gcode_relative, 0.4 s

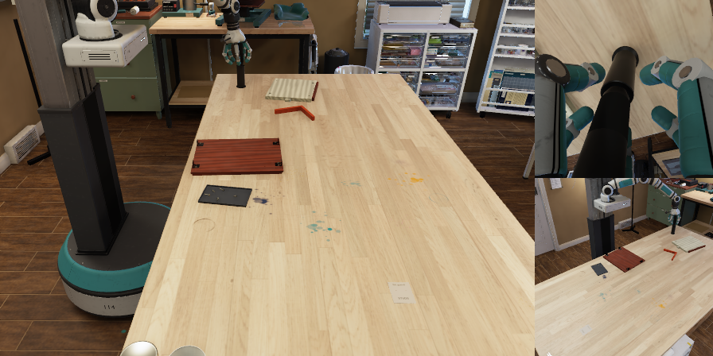R 493 565 894, 11 0 -99, -13 99 -2, 64, tips 0 -42 147, 37 -13 146, 23 31 146, -23 32 146, -40 -13 147. Base. Camera 683 -1569 1505, -2 86 -52, 100 2 0

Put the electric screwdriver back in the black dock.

G91 G1 X-0.2 Y-0.3 Z6.8 A0.0 B0.0 C0.0 S67.9
M100 (index) 1.0 0.4 0.3
M100 (middle) 1.0 0.8 0.1
M100 (ring) -0.9 0.7 0.0
M100 (little) 0.1 0.4 0.2
